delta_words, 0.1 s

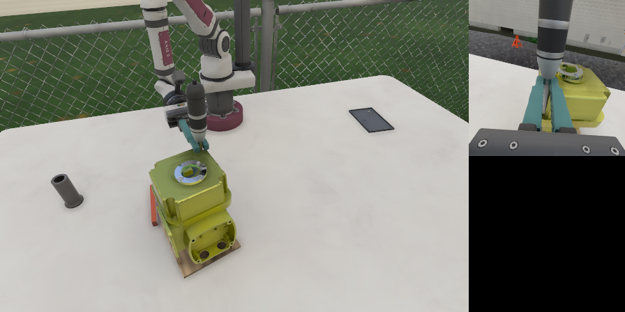R -88 355 449, 43 15 -89, -90 -4 -44, 10. Camera 561, -2 65 76, 100 4 0

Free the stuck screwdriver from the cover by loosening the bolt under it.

R right 1 up 1 ccw 7 close 10
